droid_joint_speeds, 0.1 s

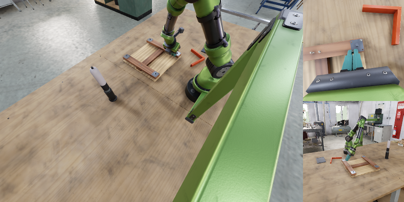R joints -43 34 -57 133 -17 28 -95, 284 -154 46, -4 -53 -84, -100 3 3, 6. Camera 19 449 527, 29 -37 -88, -79 -61 0

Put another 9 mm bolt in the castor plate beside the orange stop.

[-0.04, -0.06, -0.07, -0.01, -0.06, 0.07, -0.03, 0.77]
